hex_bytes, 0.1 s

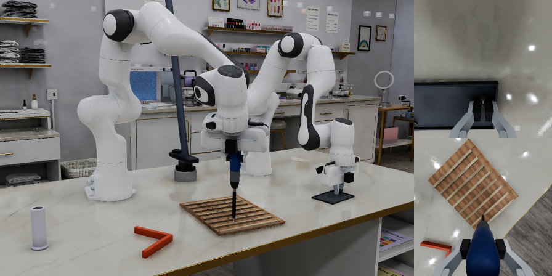R 90 282 1263, 9 94 33, 96 0 -28, 34. L 533 493 1629, 0 100 0, 78 0 63, 6. Camera 509, 0 17 98, 100 -1 0

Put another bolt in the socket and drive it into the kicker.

800800800800800800FED800800800800800800E70
